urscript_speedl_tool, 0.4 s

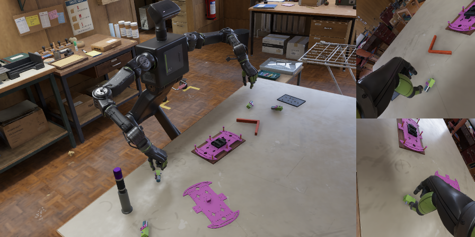R -183 949 1129, -16 99 -2, 98 16 11, 13, tips 15 27 124, 15 68 125, 6 43 73, -10 40 65, -21 39 59. L 353 847 1724, 0 100 0, -51 0 86, 22, tips 15 -21 125, 15 -72 126, 6 -43 74, -10 -40 66, -21 -39 59. Base. Camera 1759, -5 52 85, 100 9 0

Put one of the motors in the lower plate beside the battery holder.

speedl(in_tool([-0.002, -0.001, 0.018, 0.00, -0.01, 0.00]), a=5) # right
rq_move(205) # right
set_thumb([0.000, 0.000, 0.000]) # right
set_index([0.000, 0.000, 0.000]) # right
set_middle([0.000, 0.000, 0.003]) # right
set_ring([0.000, 0.000, 0.000]) # right
set_little([0.000, 0.000, 0.000]) # right
speedl(in_tool([0.000, 0.000, 0.000, 0.00, 0.00, 0.00]), a=5) # left
rq_move(198) # left
set_thumb([0.000, 0.000, 0.000]) # left
set_index([0.000, 0.000, 0.000]) # left
set_middle([0.000, 0.000, 0.000]) # left
set_ring([0.000, 0.000, 0.000]) # left
set_little([0.000, 0.000, 0.000]) # left
set_base([0.000, 0.000, 0.000])
